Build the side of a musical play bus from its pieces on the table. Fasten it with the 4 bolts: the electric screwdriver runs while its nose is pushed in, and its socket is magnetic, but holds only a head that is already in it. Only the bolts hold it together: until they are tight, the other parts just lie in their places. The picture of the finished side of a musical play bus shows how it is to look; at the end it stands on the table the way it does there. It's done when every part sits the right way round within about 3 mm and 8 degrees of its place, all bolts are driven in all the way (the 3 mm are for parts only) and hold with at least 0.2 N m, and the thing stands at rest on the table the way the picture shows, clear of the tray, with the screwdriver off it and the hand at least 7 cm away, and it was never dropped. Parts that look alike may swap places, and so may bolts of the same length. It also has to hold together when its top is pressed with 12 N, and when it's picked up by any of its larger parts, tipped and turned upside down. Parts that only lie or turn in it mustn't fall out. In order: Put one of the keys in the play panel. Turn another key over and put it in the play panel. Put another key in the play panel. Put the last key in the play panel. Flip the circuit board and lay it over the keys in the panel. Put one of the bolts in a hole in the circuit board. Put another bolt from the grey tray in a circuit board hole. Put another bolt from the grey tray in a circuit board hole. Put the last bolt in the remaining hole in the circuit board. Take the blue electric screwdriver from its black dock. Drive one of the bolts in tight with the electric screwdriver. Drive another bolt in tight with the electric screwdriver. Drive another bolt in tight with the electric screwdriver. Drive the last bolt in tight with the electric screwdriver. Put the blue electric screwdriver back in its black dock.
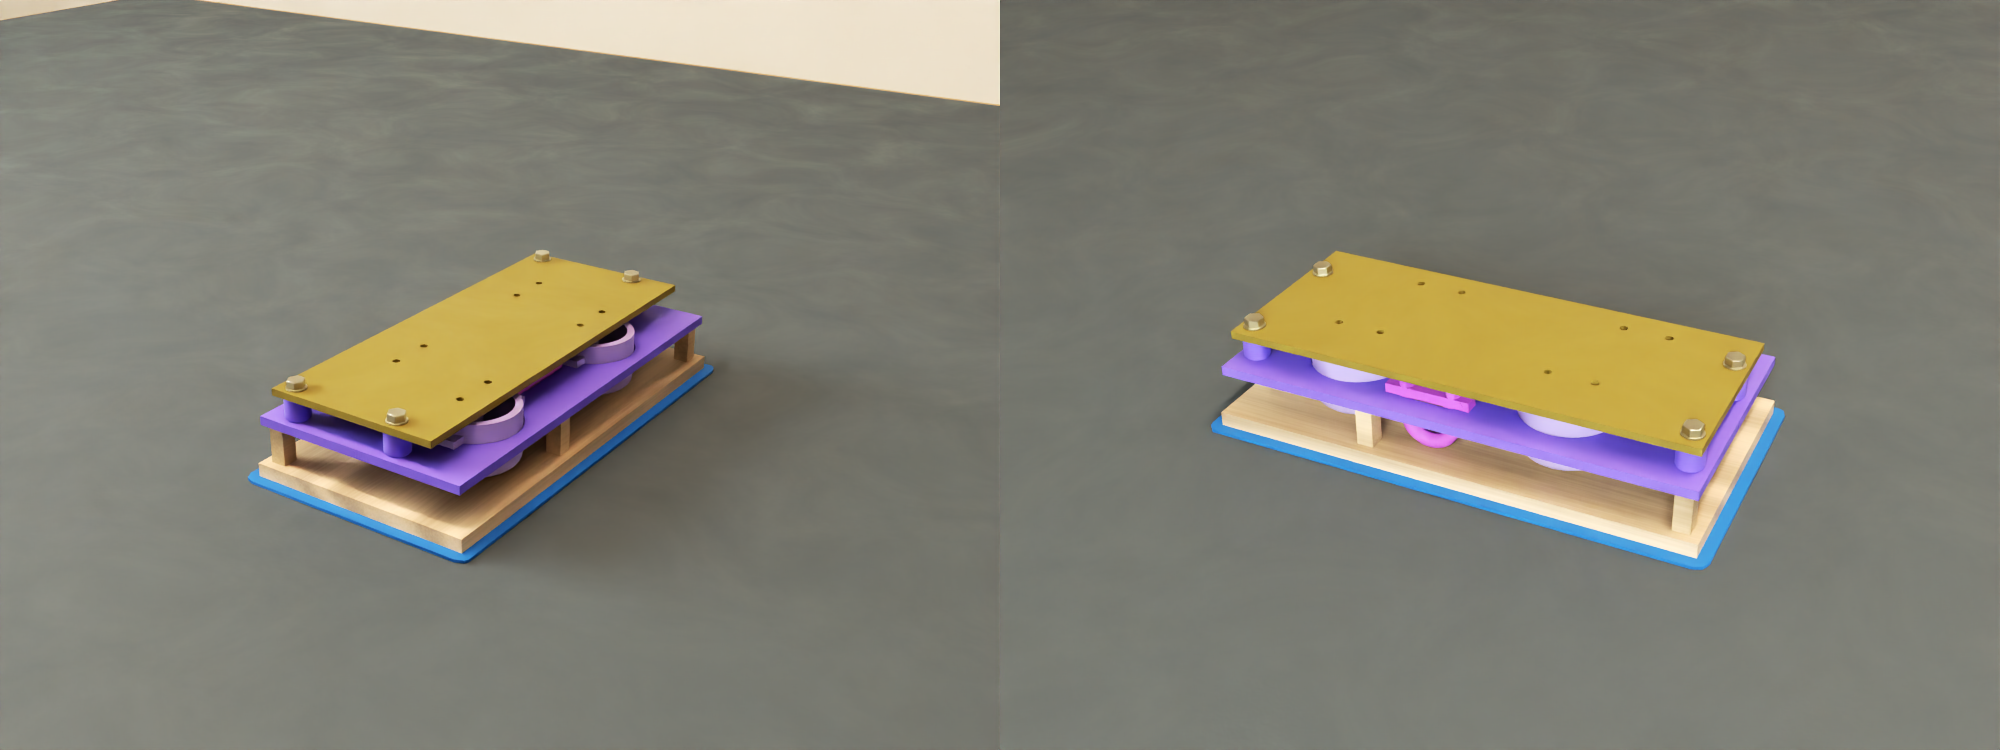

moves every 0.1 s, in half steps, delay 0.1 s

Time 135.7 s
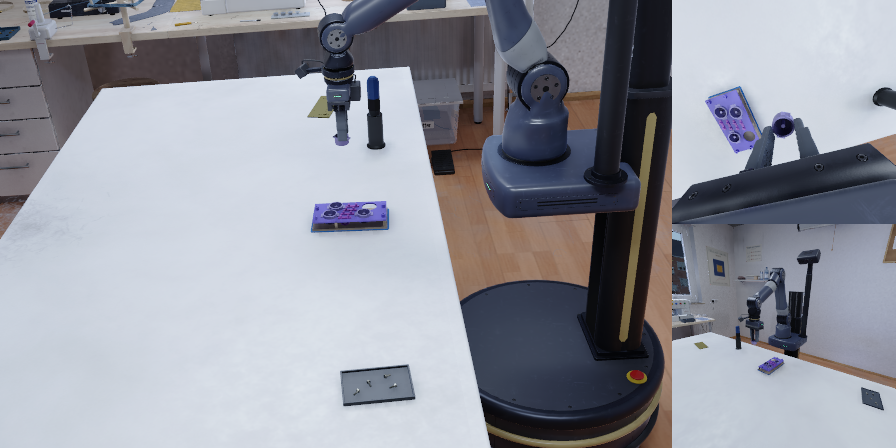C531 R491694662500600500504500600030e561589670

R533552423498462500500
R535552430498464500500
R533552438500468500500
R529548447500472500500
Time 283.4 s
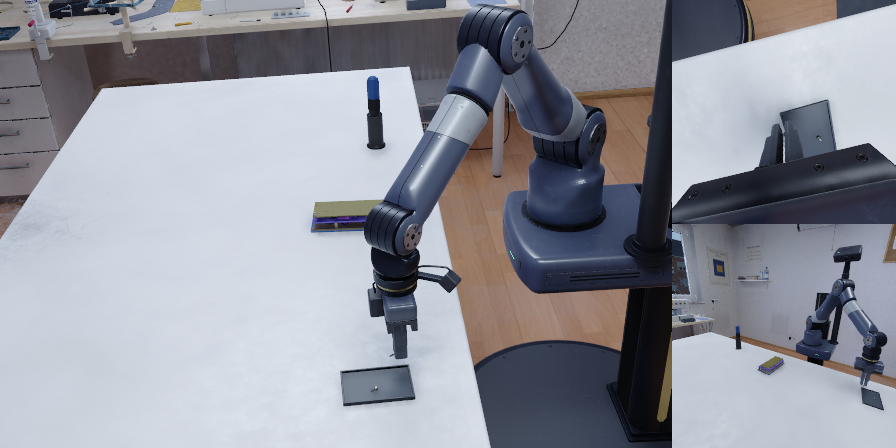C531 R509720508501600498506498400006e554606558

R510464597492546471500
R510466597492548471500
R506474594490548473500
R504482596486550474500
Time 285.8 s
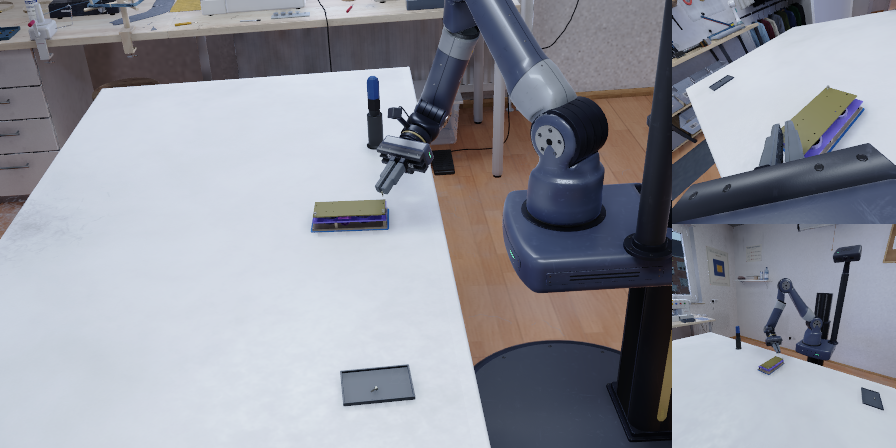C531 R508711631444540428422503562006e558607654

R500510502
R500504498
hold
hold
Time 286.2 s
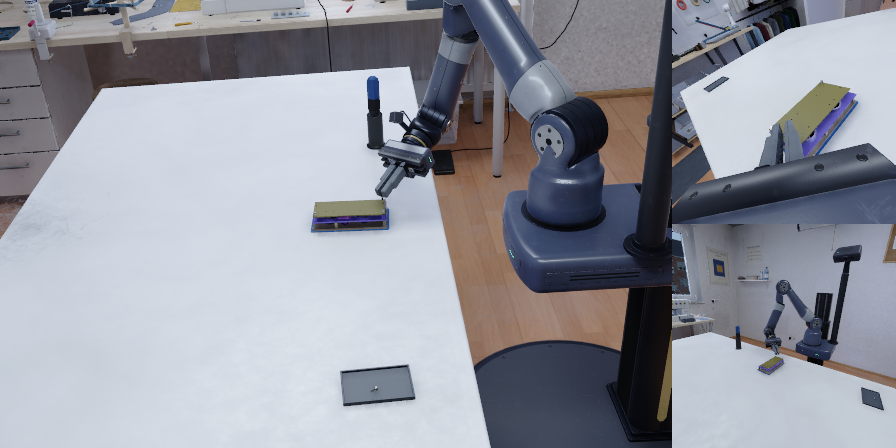C531 R508713632442539429423503564006e557609656

hold
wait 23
R502502500
R503506503
R503508505
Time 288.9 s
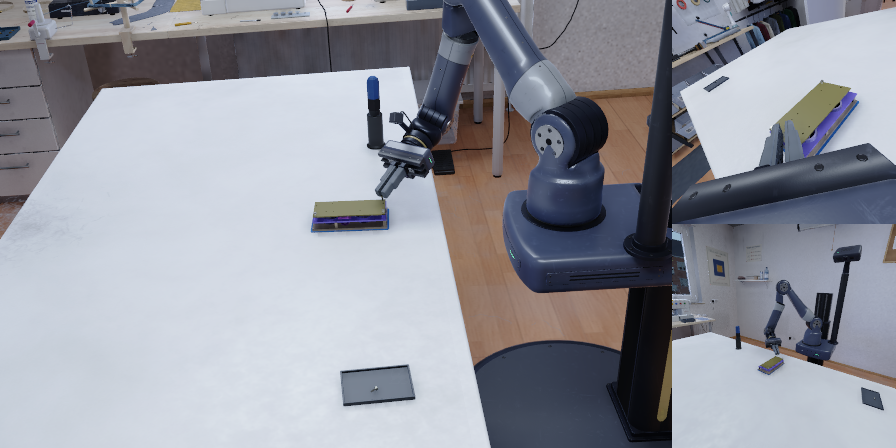C531 R508714632442539428423503564006e557609656

R501508502
R500508500
R500506498
R502504499
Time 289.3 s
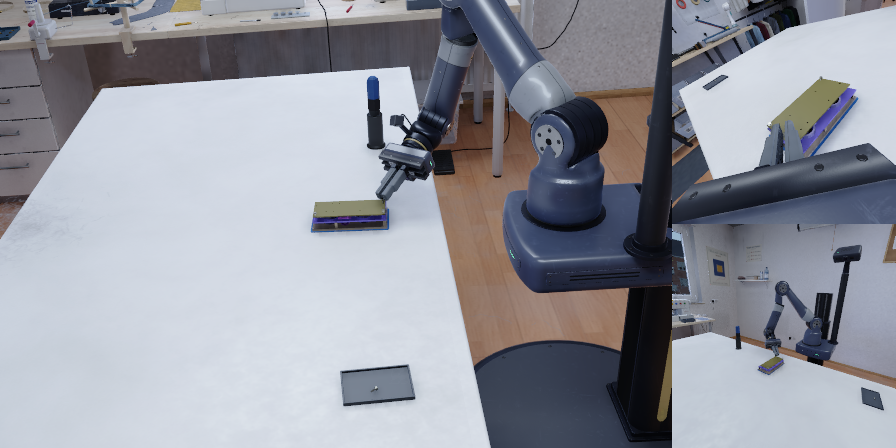C531 R508715632442539428423503564006e556611657

R500504500
hold
R500504498
R502502499
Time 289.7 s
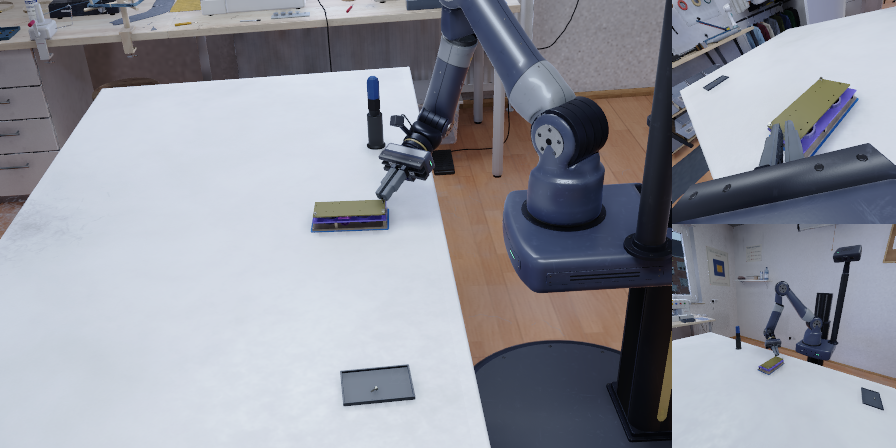C531 R509715632442539428423503564006e556611658

hold
hold
R502502500
R500502500
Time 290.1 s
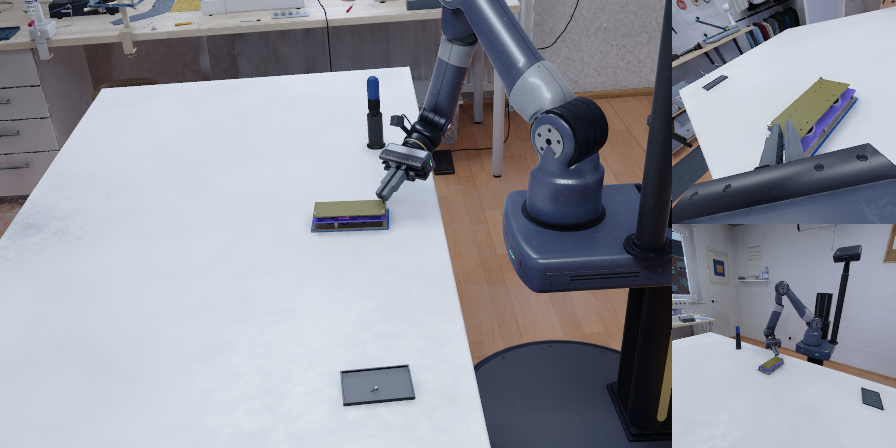C531 R509715632442539428423503564006e556611657

hold
R500502498
hold
R502502499
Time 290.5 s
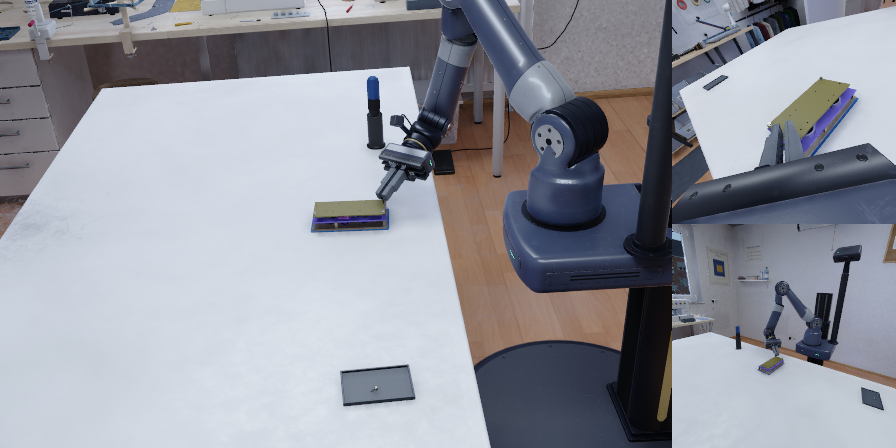C531 R509715632442539428423503564006e556611657

hold
R502504500
hold
R500502498
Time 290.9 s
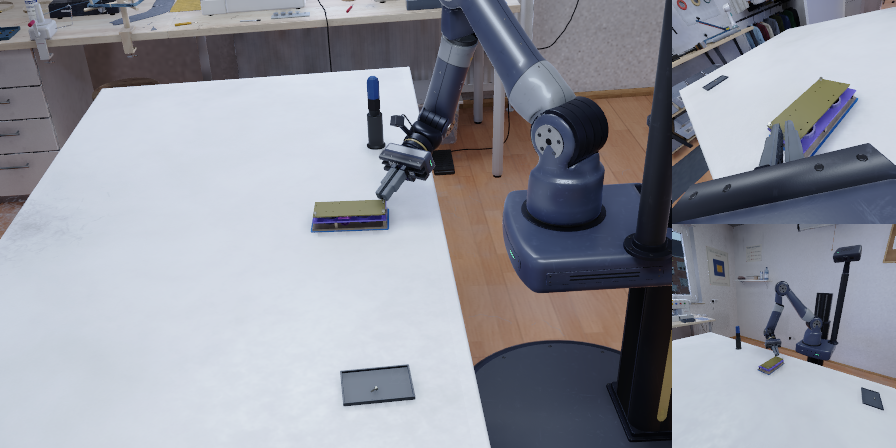C531 R509715632442539428423503564006e556611657

hold
hold
hold
hold
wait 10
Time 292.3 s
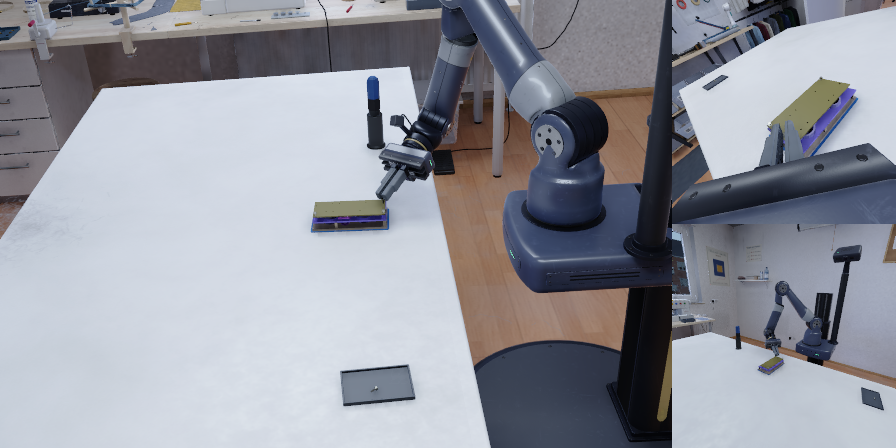C531 R509715632442539428423503564006e556611657

hold
hold
R502504499
hold
R502502499
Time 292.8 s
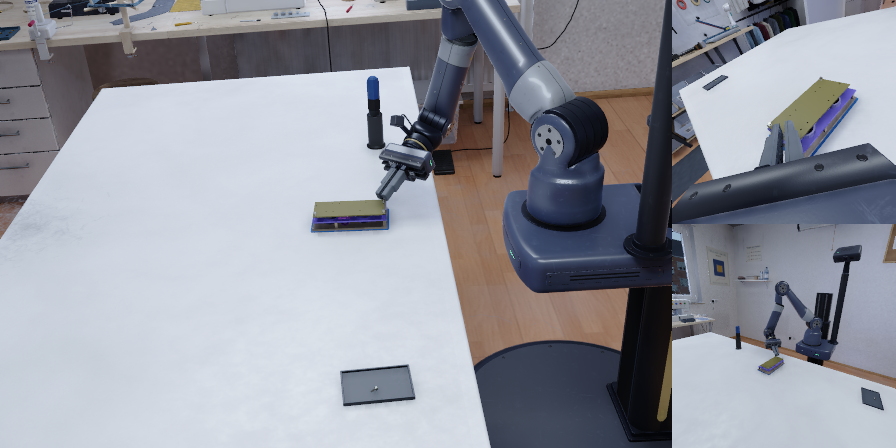C531 R509715632442539428423503564006e556611657

hold
R500502498
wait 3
R502502499
hold
R502504499500500500500
hold
R500502498
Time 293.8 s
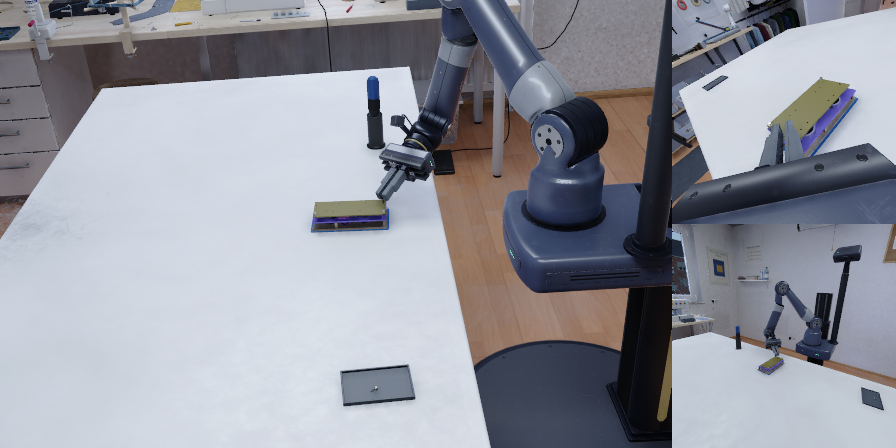C531 R509715632442538428423503564006e556611658

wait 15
R500504498
hold
R502502499
R500502500
hold
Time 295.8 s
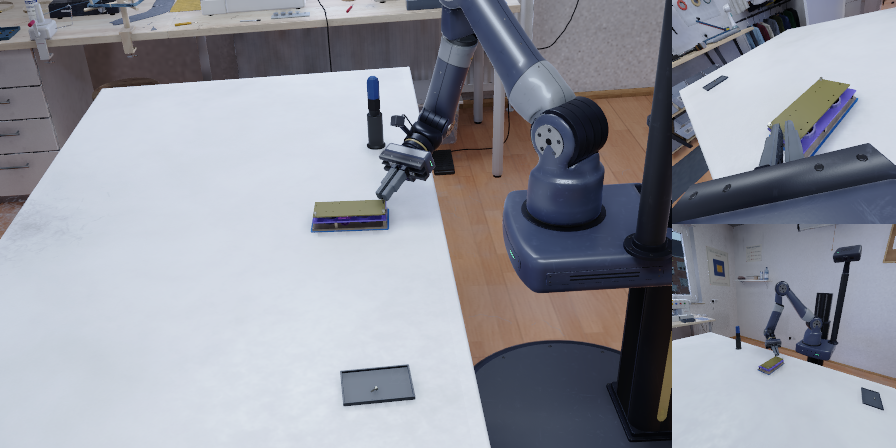C531 R509715632442538428423503564006e556611658

hold
R499502498
R500504498
hold
R502502499
R502502500
hold
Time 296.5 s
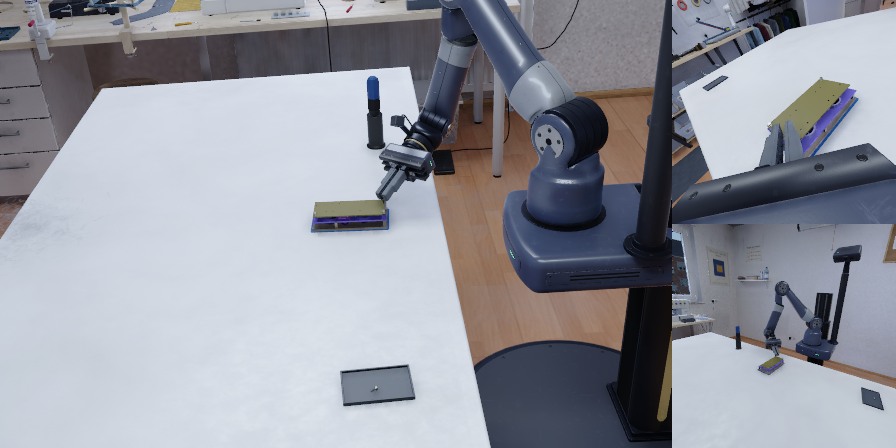C531 R509715632442538428423503564006e556611658

R500502500
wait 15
R500504498
hold
R502502500
hold
hold
R500502500
hold
hold
R500502498
hold
R502504500
R502502500
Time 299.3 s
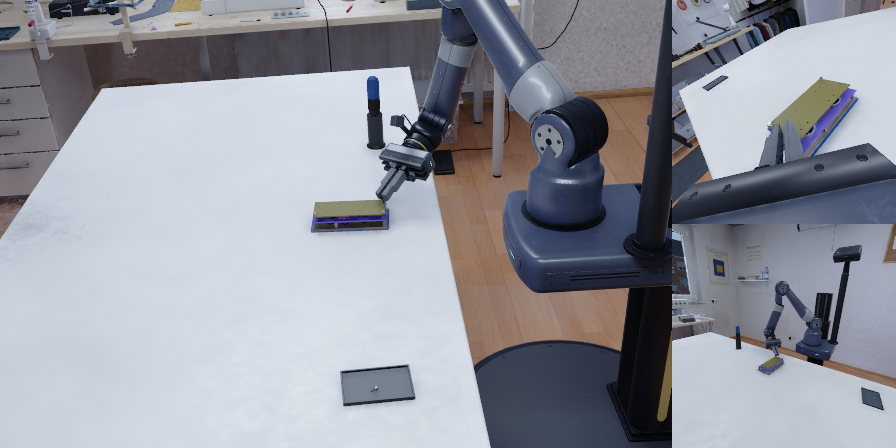C531 R509715632442539428423503564006e556611657

R500502500
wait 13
R500504500
R498502500
hold
hold
R500504498
R502502500
hold
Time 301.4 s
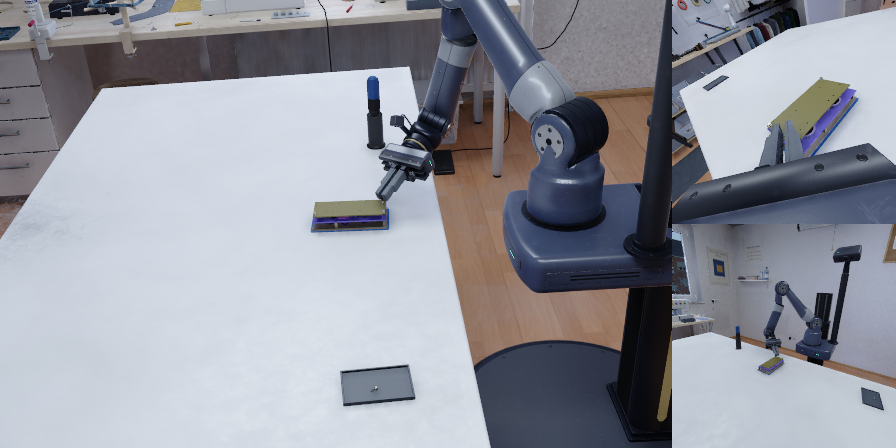C531 R508715632442539428423503564006e556611657

R500502500
hold
R498504500
hold
R500502498
hold
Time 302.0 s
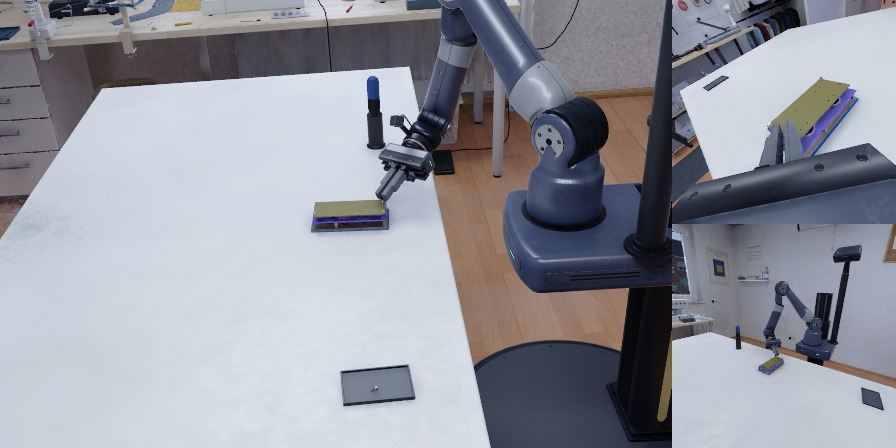C531 R508715632442538428423503564006e556611658

R500502500
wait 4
R500504500
hold
R500502500
hold
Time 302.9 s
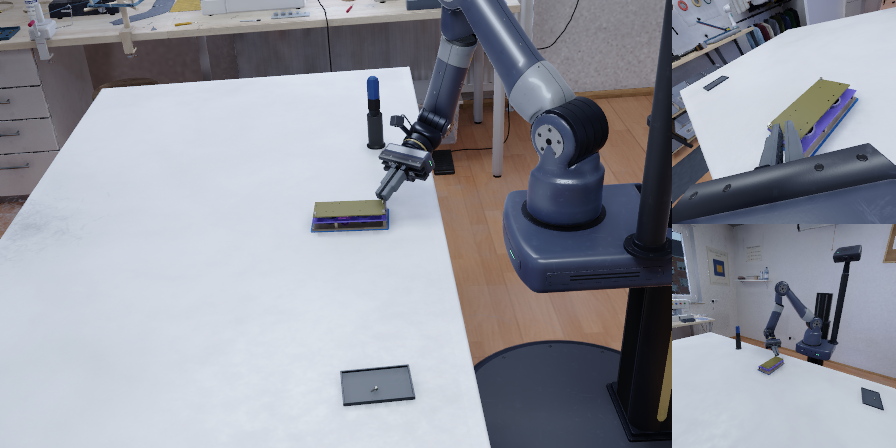C531 R508715632442538428423503564006e556611658

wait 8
R498502500
hold
hold
R500504500
hold
R502502500
R500502500
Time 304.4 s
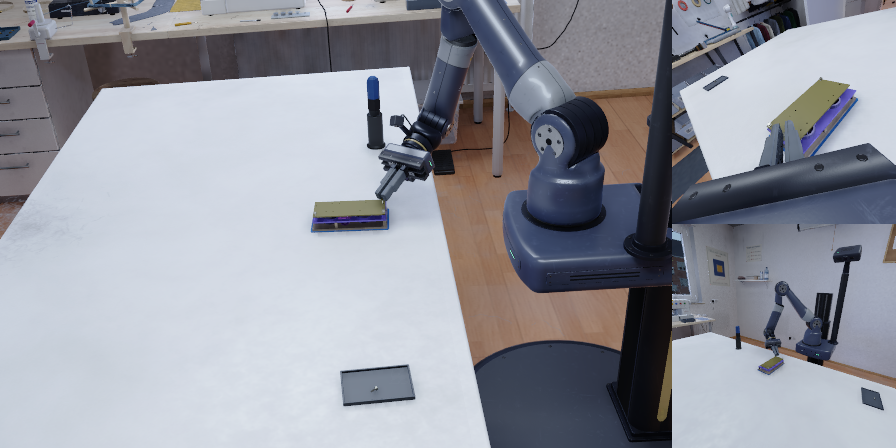C531 R508715632442538428423503564006e556611658

hold
hold
hold
hold
hold
hold
hold
R500504500
hold
R500502500
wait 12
R498502500
hold
hold
R500504500
R502502500
hold
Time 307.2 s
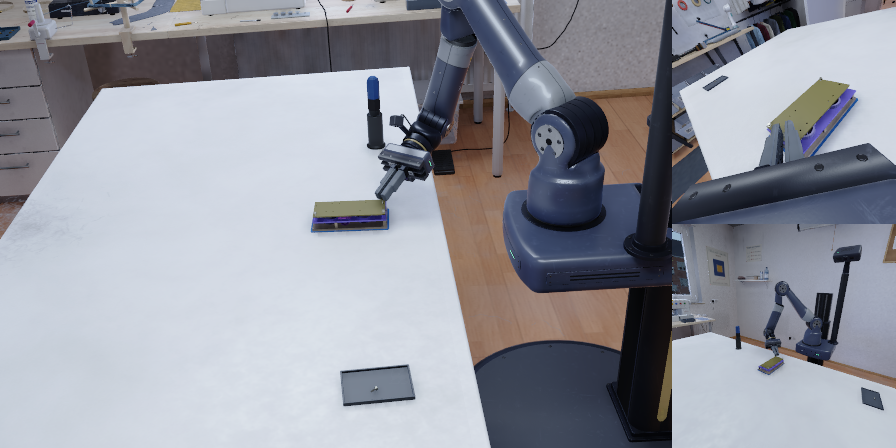C531 R508715632442538428423503564006e556611657

R500502502
hold
R498502500
R500504498
hold
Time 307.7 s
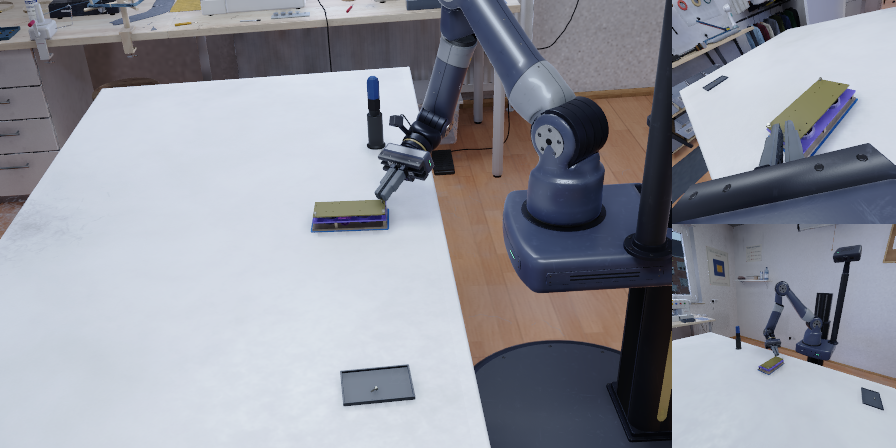C531 R508715632442539428423503564006e556611657

R502502499
R502502500
hold
hold
R500502500
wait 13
R500504500
hold
R500502498
hold
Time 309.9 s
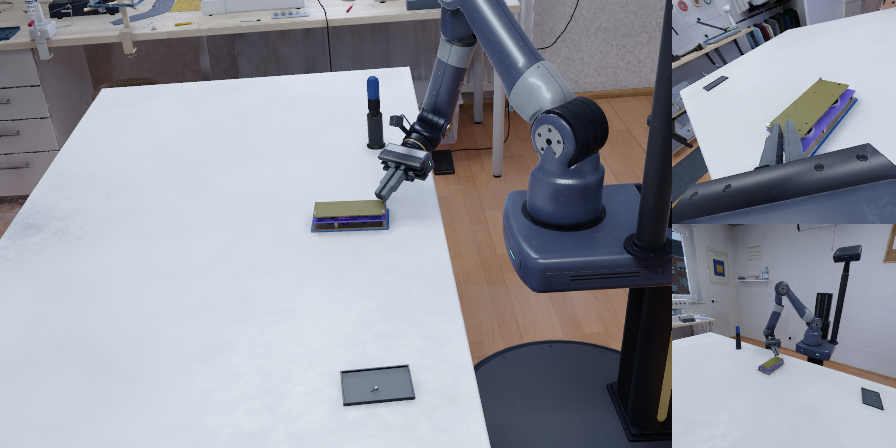C531 R508715632442538428423503564006e556611658

R502502500
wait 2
R500504500
hold
R500502498
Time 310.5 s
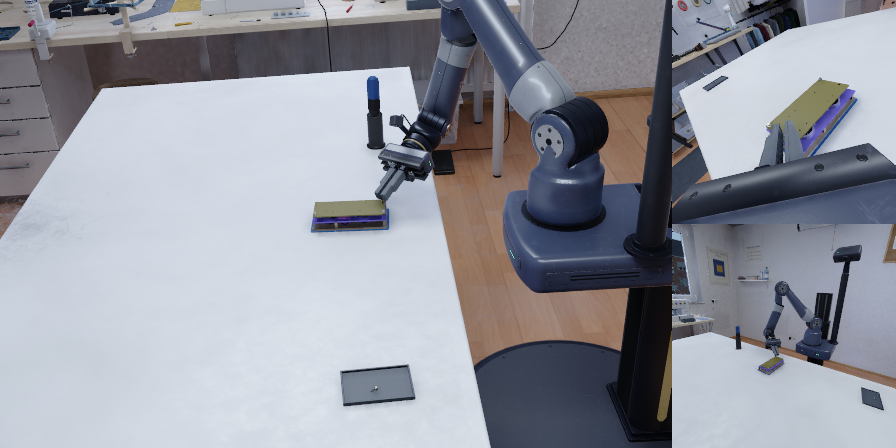C531 R508715633442538428423503564006e556611658

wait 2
R502502500
hold
R500502500
hold
R500504500
hold
R500502500
hold
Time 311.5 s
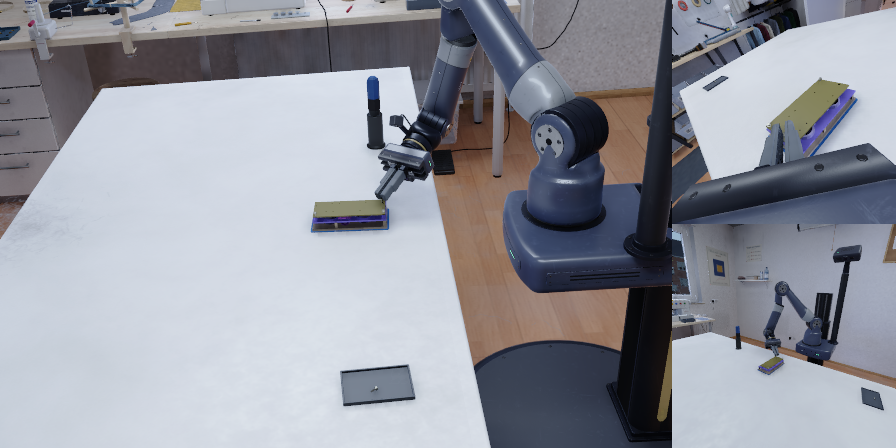C531 R508715633442538428423503564006e556611658

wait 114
R502502499
hold
R505500497
hold
hold
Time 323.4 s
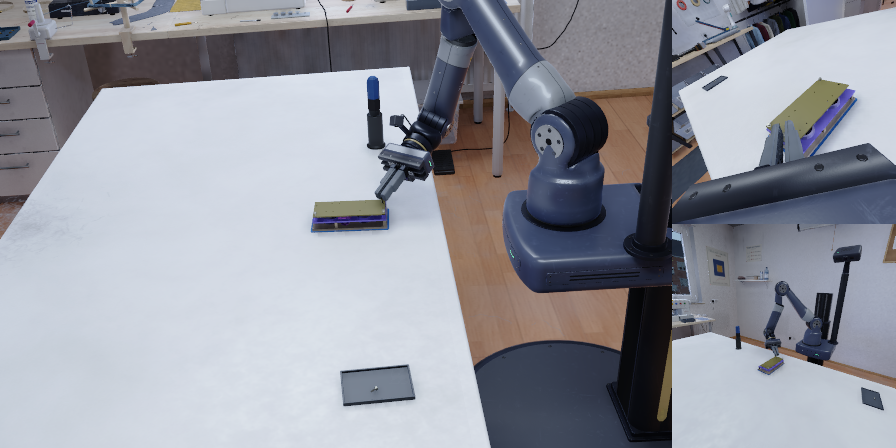C531 R508715632442539428423503564006e556611657

hold
R500502500
hold
R500502500
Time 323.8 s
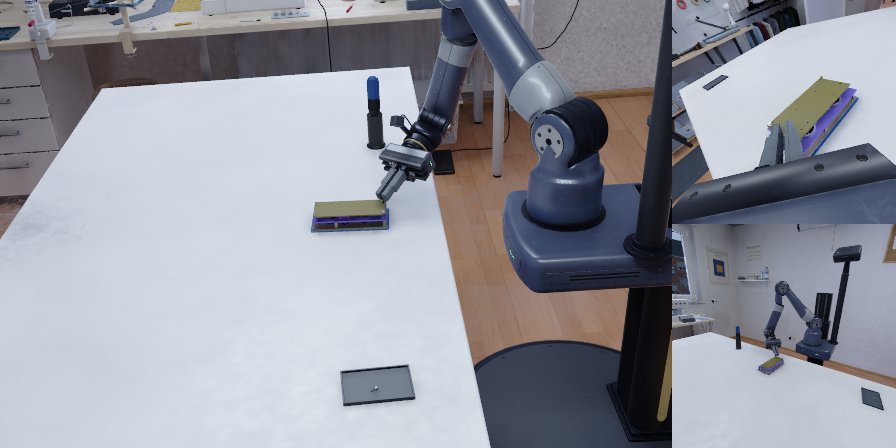C531 R509715632442539428423503564006e556611657

R500502498
R502502499
R502502500
R502502500
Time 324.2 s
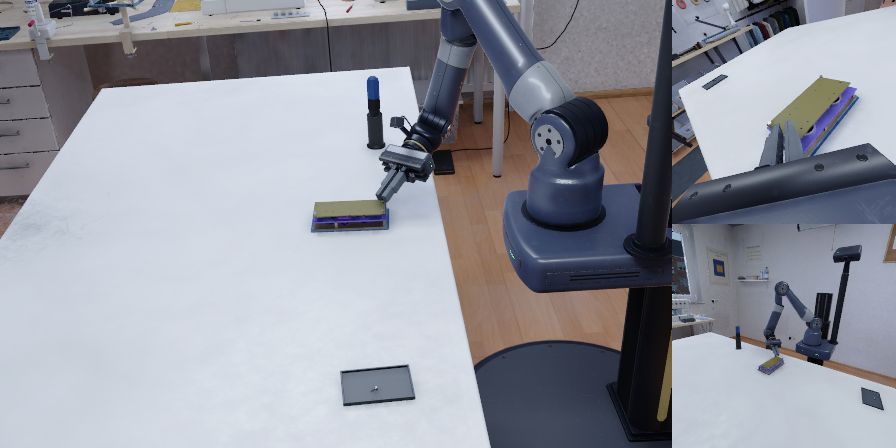C531 R509716632442539428423503564006e556612658

R500502500
R500502500
R498504500
R500504498
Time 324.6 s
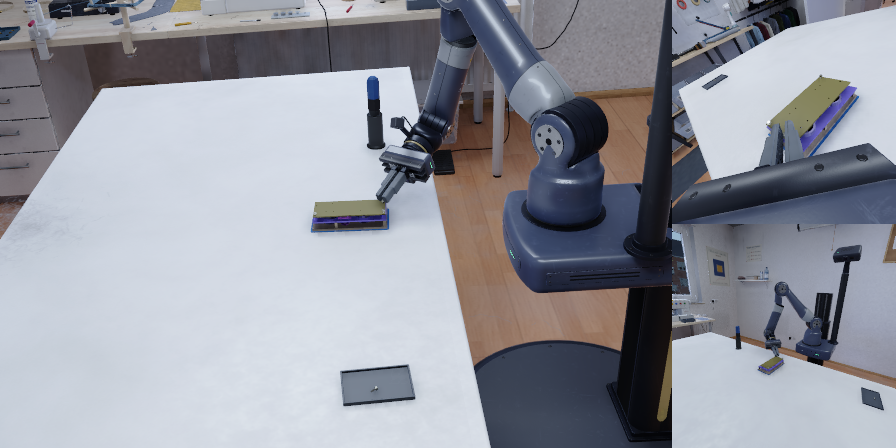C531 R509716632442539428423503564006e556612658

hold
hold
R502502500
hold
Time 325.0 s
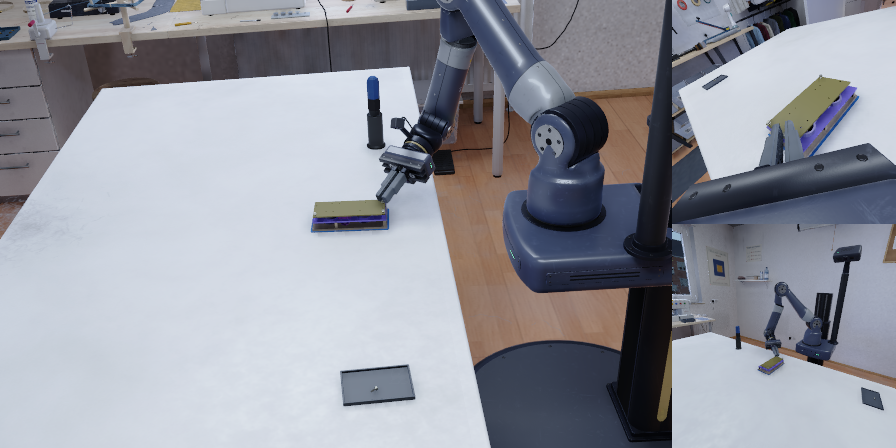C531 R509717632442538428423503564006e556612658

hold
R500502500
hold
hold
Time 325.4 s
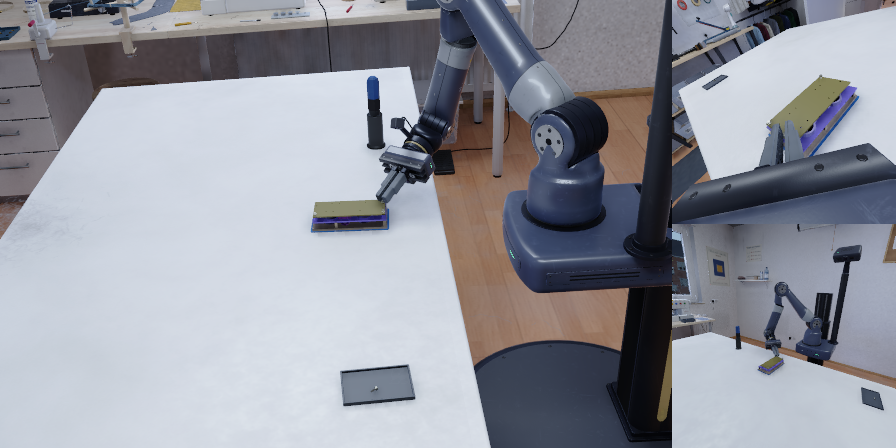C531 R509717632442538428423503564006e556612658

hold
hold
hold
hold
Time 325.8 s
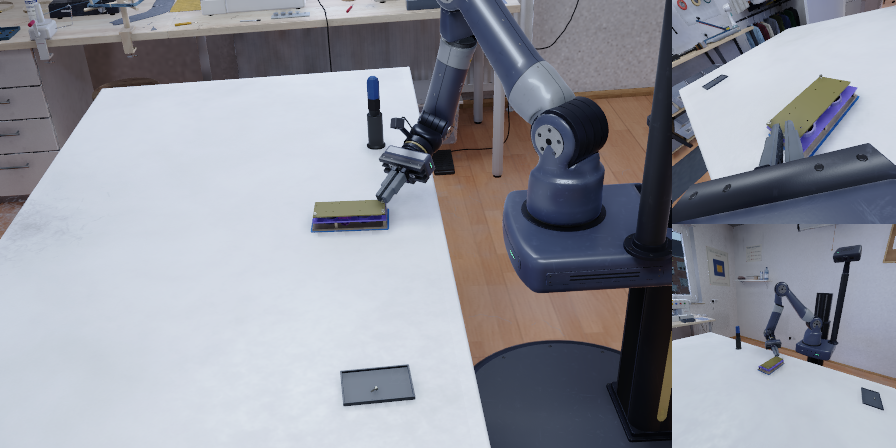C531 R509717632442538428423503564006e556612658

hold
hold
hold
hold
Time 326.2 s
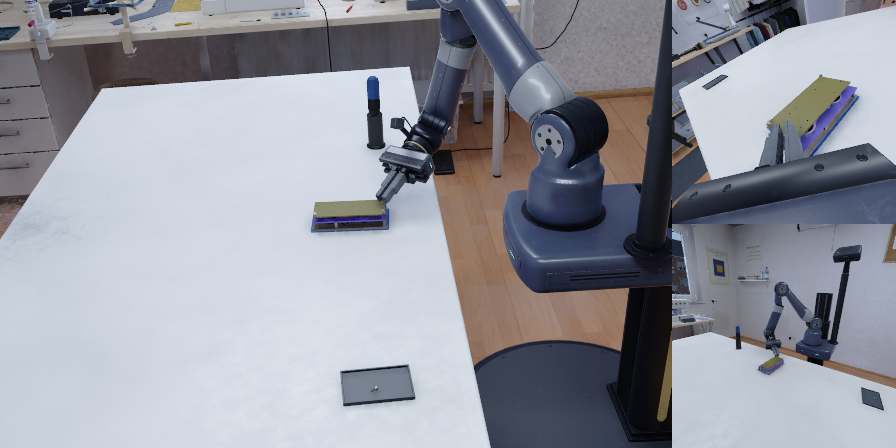C531 R509717632442538428423503564006e556612658

hold
hold
hold
hold
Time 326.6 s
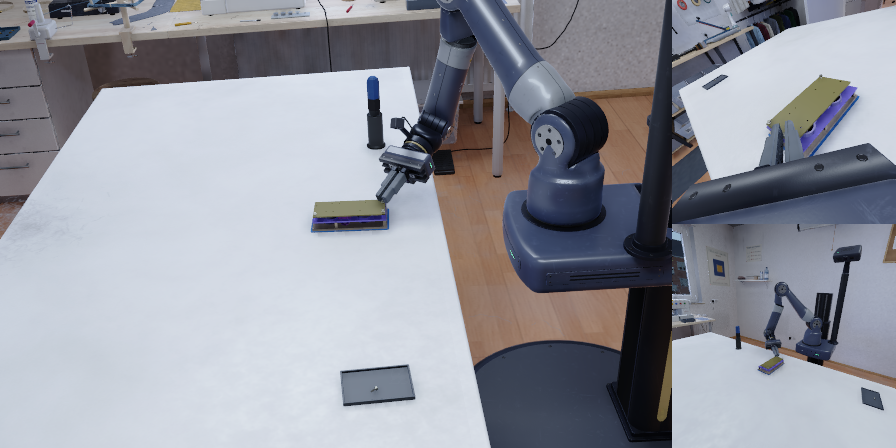C531 R509717632442538428423503564006e556612658

hold
R500504500502500500514
R500504500502500500507
hold
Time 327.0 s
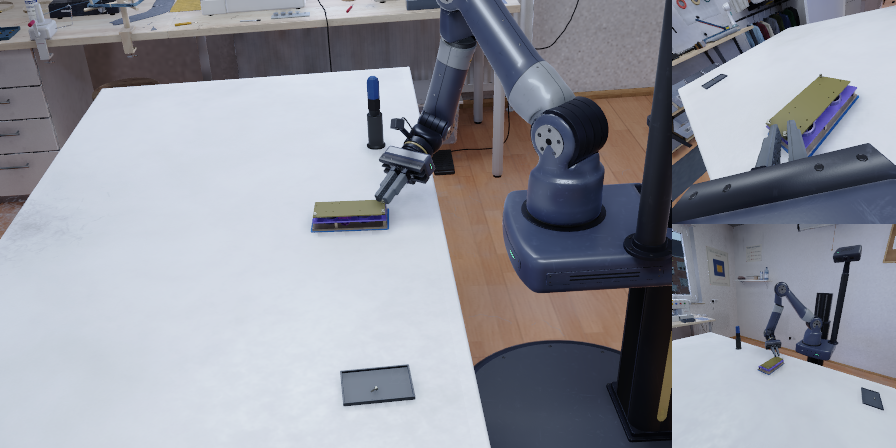C531 R508717632442539428423502564015e555612658

hold
hold
hold
hold
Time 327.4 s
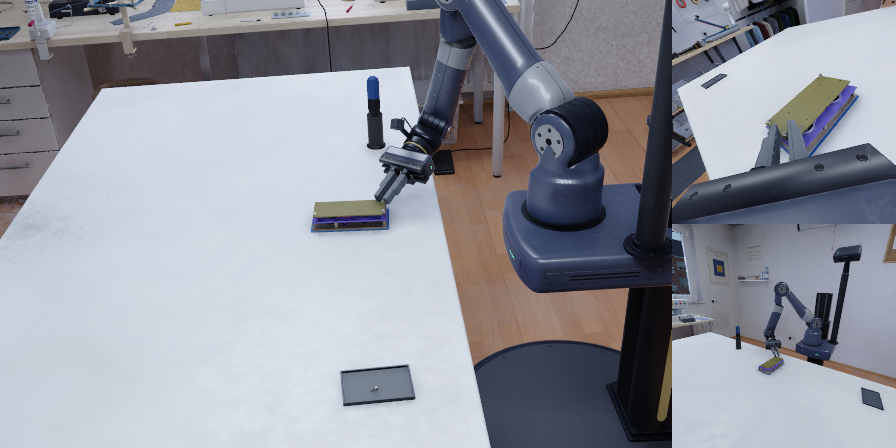C531 R508717632442539429423502564013e555612658

hold
hold
hold
hold
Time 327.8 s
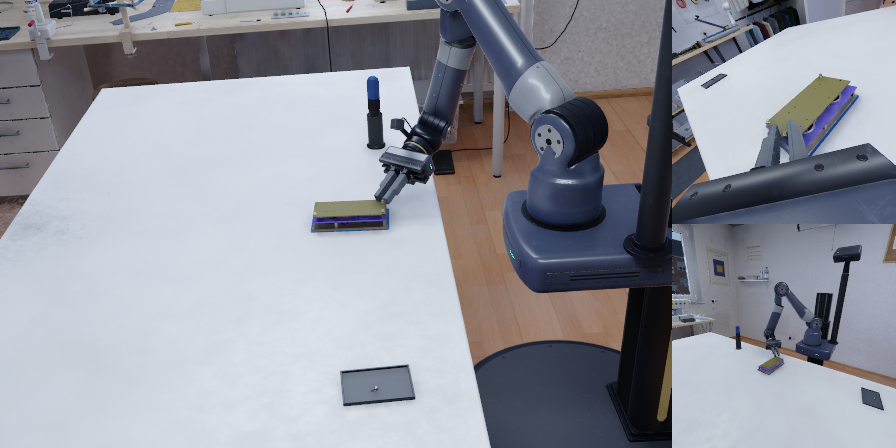C531 R508717632442539429423502564013e555612658

hold
hold
hold
hold
hold
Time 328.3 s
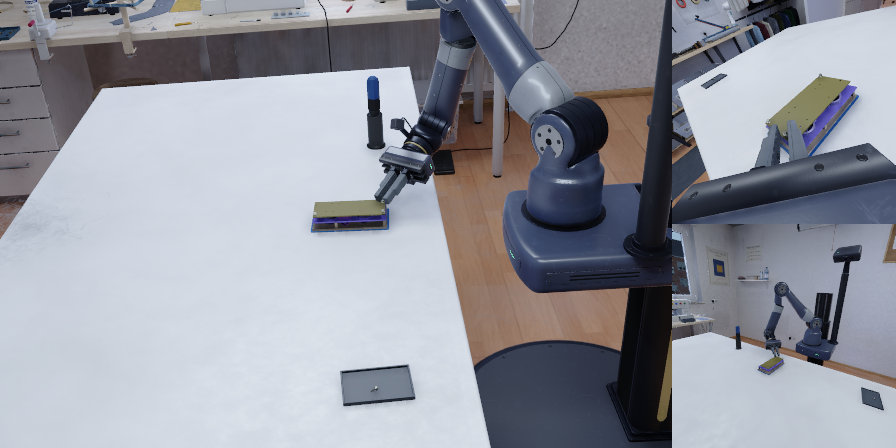C531 R508717632442539429423502564013e555612658

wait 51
R502498500
R503494503
R503490503
R503488503
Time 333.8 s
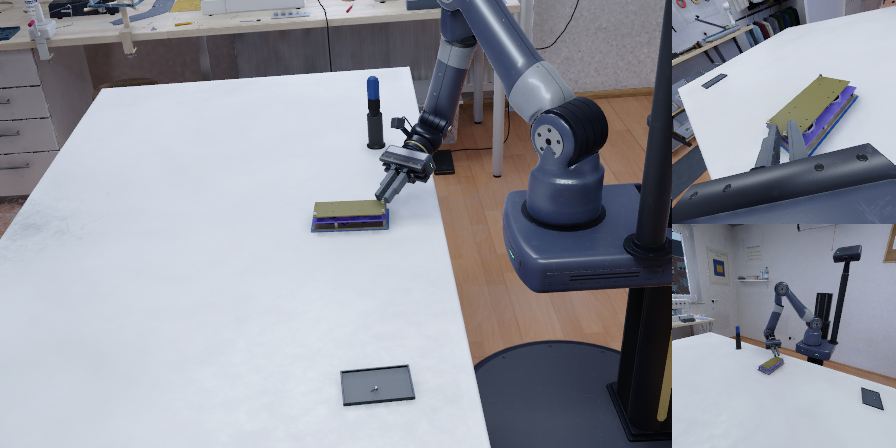C531 R509716633442539429423502564013e556612658

R504486491502494499500
R504486476504486499503
R503486453510474500500
R504488431515464499497
